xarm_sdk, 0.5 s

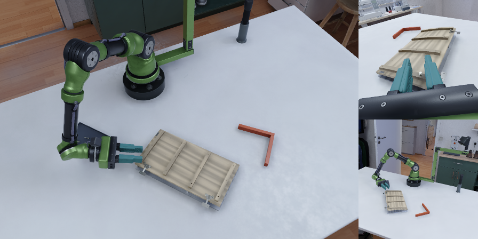R 340 -156 78, 41 89 -18, 91 -42 0, 26. Camera 854 -260 967, -53 26 -81, 45 90 0
arm.set_servo_cartesian([340.1, -155.9, 77.9, 179.1, -79.8, 66.0])
arm.set_gripper_position(236)

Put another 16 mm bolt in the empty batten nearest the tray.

arm.set_servo_cartesian([313.6, -172.9, 87.8, 179.6, -66.4, 62.7])
arm.set_gripper_position(272)
